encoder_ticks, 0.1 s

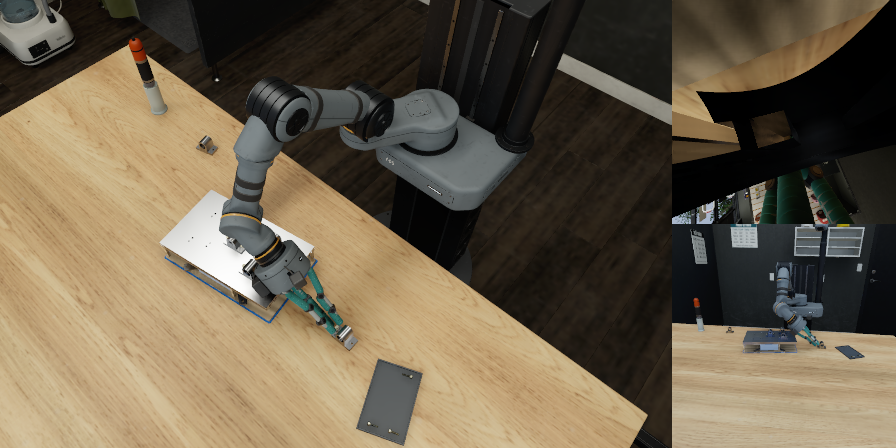R joints 32 -31 47 110 47 62 -12, 528 123 31, -8 72 -69, -87 -39 -30, 12. Torso joints 647. Base. Camera 866 438 1080, -42 -38 -83, -67 74 0
2416,1690,2583,3294,2578,2757,1911,12,647,0,0,2048

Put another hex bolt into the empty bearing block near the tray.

2415,1690,2588,3293,2581,2755,1908,10,647,0,0,2048
